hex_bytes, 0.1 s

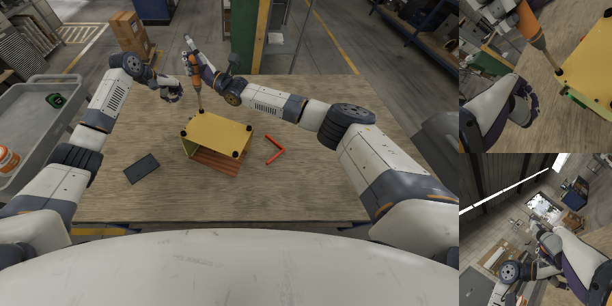R -176 295 533, -98 -14 -13, -11 -14 98, 0, tips 66 95 79, 22 36 72, 5 31 66, -11 28 64, -28 41 73. L -228 479 556, 0 100 0, -70 0 -71, 0, tips 17 -42 106, 19 -52 107, 7 -44 66, -10 -42 58, -22 -41 53. Base. Head 0 58. Camera 719, 0 85 53, 100 0 0

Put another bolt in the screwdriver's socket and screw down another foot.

7F87F9807800800800FFF800800800800800800800800800800800800800800800800800800800800800FFF800800800800800800800800800800800800800800800800800800800800
